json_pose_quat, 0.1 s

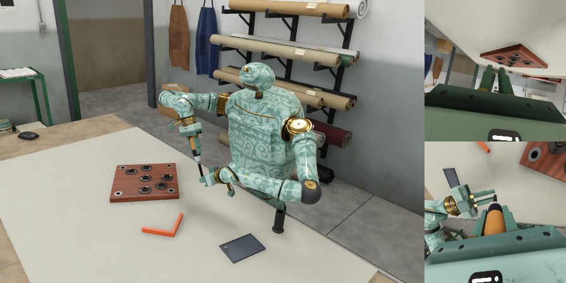R 451 -50 233, 0 41 -91, 0 -91 -41, 31. L 454 13 118, 0 -84 -54, 100 0 0, 15. Base. Camera 1249 939 863, -61 -68 -42, -75 66 4
{"right": {"position": [0.451, -0.050, 0.233], "rotation": [0.210, -0.978, -0.001, 0.001], "gripper": 0.031}, "left": {"position": [0.454, 0.013, 0.118], "rotation": [0.339, 0.620, 0.619, -0.341], "gripper": 0.015}, "base": [0.000, 0.000, 0.000]}

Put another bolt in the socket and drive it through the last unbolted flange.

{"right": {"position": [0.452, -0.050, 0.234], "gripper": 0.000}, "left": {"position": [0.453, 0.013, 0.118], "rotation": [0.339, 0.620, 0.620, -0.342]}}
